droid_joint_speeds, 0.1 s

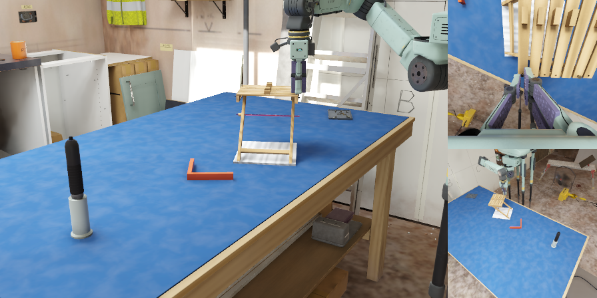R joints 34 121 -77 114 -56 88 55, 564 209 227, -2 -1 -100, 47 -88 0, 5. Torso joints 616. Base. Camera -122 1554 529, 56 -77 -32, -81 -58 -1

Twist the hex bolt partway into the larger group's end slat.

[0.08, 0.13, -0.02, 0.02, 0.08, -0.14, 0.59, 1.00, -0.001, 0.000, 0.000, 0.00]
